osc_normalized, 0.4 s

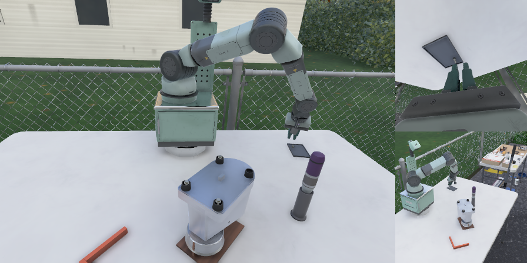R 61 487 86, -40 17 -90, -40 -92 0, 13. Camera 923 -43 551, -89 10 -45, 9 100 4

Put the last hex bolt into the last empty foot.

[-0.218, 0.234, -0.219, -0.015, -0.013, -0.020, 0.73]
